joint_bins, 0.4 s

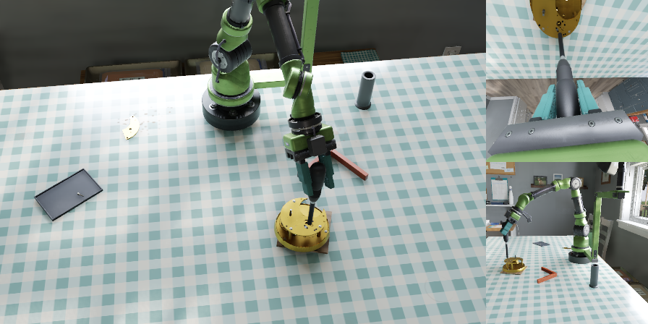R joints -43 12 -31 103 5 37 -21, 485 140 996, 55 16 -82, -28 96 0, 39. Camera 1229 -98 1974, -64 7 -76, 11 99 0

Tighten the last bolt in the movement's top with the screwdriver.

146 121 130 134 140 130 100 79
